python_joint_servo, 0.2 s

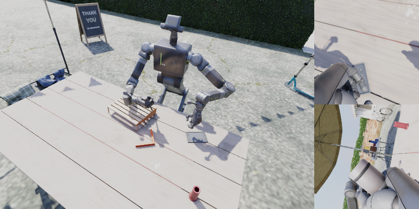R joints 39 10 -32 74 126 -65 31, 466 66 249, -59 68 43, 68 71 -20, 0, tips 37 66 101, 20 35 72, 5 33 72, -9 29 68, -21 28 67. L joints 32 62 -28 109 62 -84 80, 448 324 98, -12 -51 -85, -69 -57 44, 9, tips 18 -30 107, 18 -64 108, 6 -44 74, -10 -41 66, -22 -39 60. Torso joints 270. Base. Camera 1292 431 948, -70 -29 -65, -42 90 5
right.servo_j([0.685, 0.179, -0.558, 1.292, 2.197, -1.127, 0.538])
right.gripper.move(0.000)
right.move_thumb(0.037, 0.066, 0.101)
right.move_index(0.020, 0.035, 0.072)
right.move_middle(0.005, 0.033, 0.072)
right.move_ring(-0.009, 0.029, 0.068)
right.move_little(-0.021, 0.028, 0.067)
left.servo_j([0.566, 1.078, -0.487, 1.904, 1.079, -1.459, 1.388])
left.gripper.move(0.009)
left.move_thumb(0.018, -0.030, 0.107)
left.move_index(0.018, -0.064, 0.108)
left.move_middle(0.006, -0.044, 0.074)
left.move_ring(-0.010, -0.041, 0.066)
left.move_little(-0.022, -0.039, 0.060)
torso.move(0.270)
base.move(0.000, 0.000, 0.000)

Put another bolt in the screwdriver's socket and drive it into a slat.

right.servo_j([0.692, 0.188, -0.560, 1.320, 2.192, -1.110, 0.573])
right.move_thumb(0.035, 0.072, 0.098)
right.move_index(0.022, 0.045, 0.054)
right.move_middle(0.005, 0.042, 0.055)
right.move_ring(-0.011, 0.043, 0.052)
right.move_little(-0.022, 0.039, 0.046)
left.servo_j([0.574, 1.087, -0.564, 1.915, 0.822, -1.571, 1.566])
left.gripper.move(0.008)
left.move_ring(-0.010, -0.040, 0.066)
left.move_little(-0.021, -0.039, 0.060)
